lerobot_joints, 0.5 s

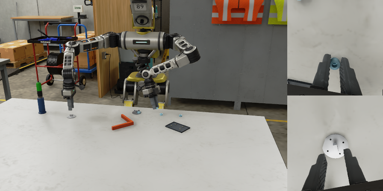R joints 83 47 -104 69 -87 70 -78, 522 -344 61, 0 -1 -100, 98 19 0, 30. L joints 85 28 -116 113 -116 83 -28, 379 146 46, 17 29 -94, -87 50 -1, 17. Torso joints 403. Base. Camera 2005 431 697, -92 -20 -33, -21 98 -1
{"right_j1.pos": 83.2, "right_j2.pos": 47.2, "right_j3.pos": -104.4, "right_j4.pos": 69.3, "right_j5.pos": -87.4, "right_j6.pos": 70.3, "right_j7.pos": -78.5, "right_grip.pos": 27, "left_j1.pos": 84.7, "left_j2.pos": 28.4, "left_j3.pos": -115.7, "left_j4.pos": 112.7, "left_j5.pos": -116.3, "left_j6.pos": 83.3, "left_j7.pos": -28.3, "left_grip.pos": 15, "t1.pos": 403.2, "forward.pos": 0.0, "left.pos": 0.0, "turn_left.pos": 0.0}

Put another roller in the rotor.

{"right_j1.pos": 83.9, "right_j2.pos": 47.6, "right_j3.pos": -104.3, "right_j4.pos": 69.9, "right_j5.pos": -87.3, "right_j6.pos": 70.9, "right_j7.pos": -78.3, "right_grip.pos": 27, "left_j1.pos": 82.6, "left_j2.pos": 4.1, "left_j3.pos": -113.6, "left_j4.pos": 98.6, "left_j5.pos": -111.3, "left_j6.pos": 92.9, "left_j7.pos": -20.0, "left_grip.pos": 0, "t1.pos": 398.2, "forward.pos": 0.1, "left.pos": 0.0, "turn_left.pos": 0.0}
